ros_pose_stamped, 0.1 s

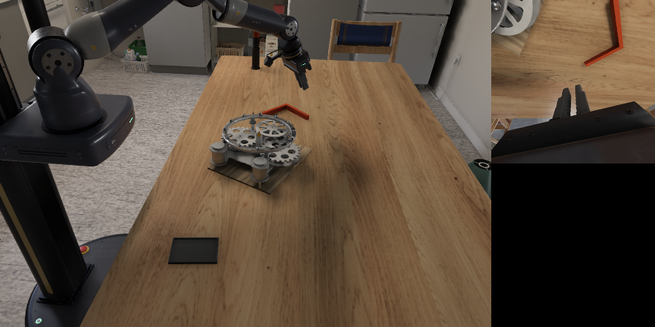R 677 412 937, 36 20 -91, -49 87 0, 12. Base. Camera 606 -799 1439, -9 81 -57, 99 11 1
pose: {position: {x: 0.6770, y: 0.4121, z: 0.9367}, orientation: {x: -0.250, y: 0.945, z: 0.052, w: 0.202}}
gripper: {position: 0.0120}
base: {forward: 0.0000, left: 0.0000, turn_left: 0.000}

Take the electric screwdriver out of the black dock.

pose: {position: {x: 0.6766, y: 0.4112, z: 0.9373}, orientation: {x: -0.250, y: 0.945, z: 0.052, w: 0.202}}
base: {forward: 0.0127, left: 0.0588, turn_left: 0.000}
